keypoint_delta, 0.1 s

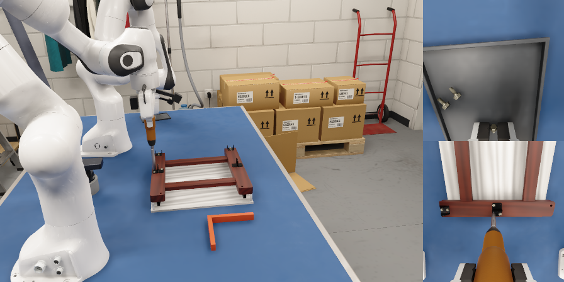R -208 384 1121, 3 100 -1, 12 -2 -99, 35. L -319 601 1833, 0 100 0, 26 0 -96, 8. Camera 618, -1 38 93, 100 3 0

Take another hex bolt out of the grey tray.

R500499500504500465496501535 L495500499501500495499500504
